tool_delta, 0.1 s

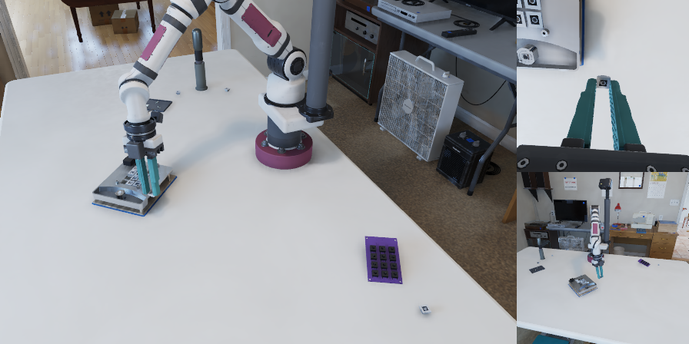R -257 633 806, 3 99 -14, 94 -8 -32, 16. Camera 721, 0 59 81, 100 0 0

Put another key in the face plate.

R544468488499503500493
